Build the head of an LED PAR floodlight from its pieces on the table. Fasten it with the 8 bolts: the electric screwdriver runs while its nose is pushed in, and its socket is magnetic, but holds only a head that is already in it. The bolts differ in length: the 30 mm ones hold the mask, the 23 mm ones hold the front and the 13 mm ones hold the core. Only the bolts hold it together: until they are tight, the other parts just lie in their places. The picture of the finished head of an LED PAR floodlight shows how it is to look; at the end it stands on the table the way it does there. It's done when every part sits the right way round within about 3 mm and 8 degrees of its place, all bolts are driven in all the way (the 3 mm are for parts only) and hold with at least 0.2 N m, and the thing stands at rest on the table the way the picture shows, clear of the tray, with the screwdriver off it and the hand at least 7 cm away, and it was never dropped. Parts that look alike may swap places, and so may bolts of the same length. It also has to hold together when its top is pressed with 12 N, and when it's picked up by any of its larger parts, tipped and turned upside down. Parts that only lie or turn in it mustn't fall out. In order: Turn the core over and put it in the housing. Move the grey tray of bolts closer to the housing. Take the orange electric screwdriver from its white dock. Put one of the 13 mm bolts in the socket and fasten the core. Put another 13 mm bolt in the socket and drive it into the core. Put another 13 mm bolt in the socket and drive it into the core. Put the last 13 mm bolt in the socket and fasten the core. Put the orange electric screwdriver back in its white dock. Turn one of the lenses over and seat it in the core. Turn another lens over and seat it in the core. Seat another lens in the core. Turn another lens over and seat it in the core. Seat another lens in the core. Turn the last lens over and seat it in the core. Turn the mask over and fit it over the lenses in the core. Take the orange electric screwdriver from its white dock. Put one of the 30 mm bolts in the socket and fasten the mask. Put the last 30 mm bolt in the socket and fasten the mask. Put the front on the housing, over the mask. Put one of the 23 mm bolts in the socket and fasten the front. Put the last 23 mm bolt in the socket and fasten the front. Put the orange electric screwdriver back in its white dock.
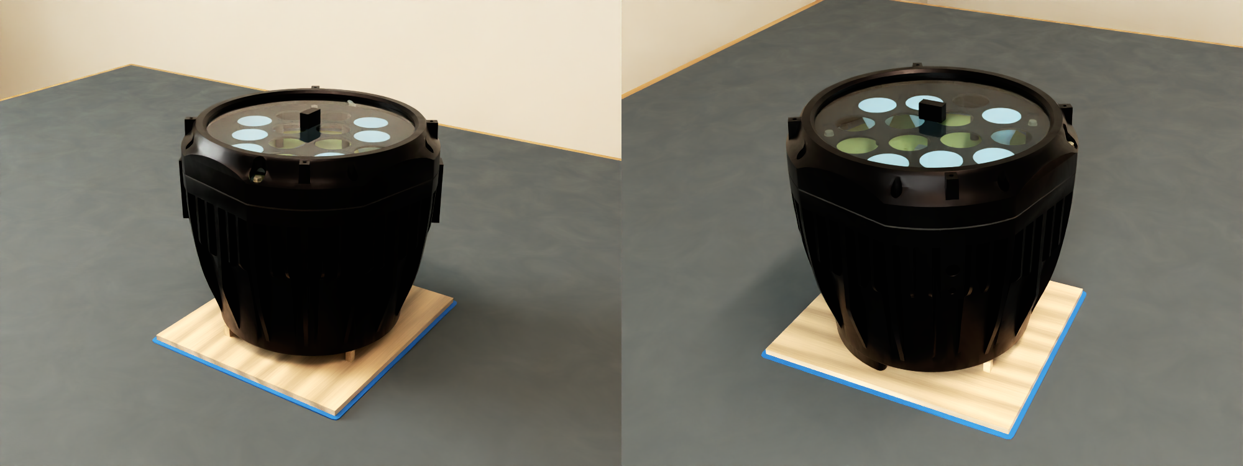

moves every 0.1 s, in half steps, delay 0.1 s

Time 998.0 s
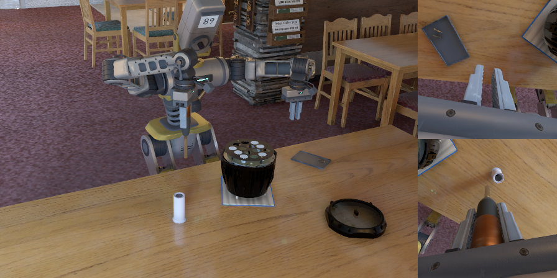C526 R483660607500600499469500405030e428627641 L591688687500600500404500471014e612657756

R492498500500502500500 L497500495 B500500419
L498500498 B500500420
R502498500 L500500500 B500500423
R506498499 L503500505 B500500426
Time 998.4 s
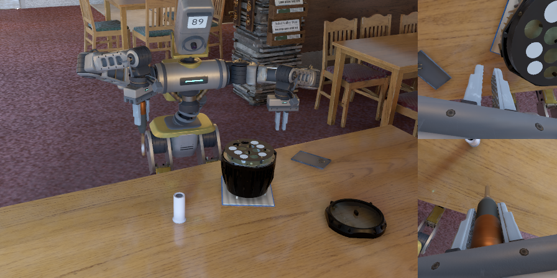C526 R445660613500600499444500417030e398627664 L571688660500600501400500498014e609657716

R513498498500498500500 L509500508 B500500430
R517498495500496500500 L512500510500498500500 B500500436
R520498492500494500500 L514500513500494500500 B500500442
R524498490502494500500 L517500515500494500500 B500500450
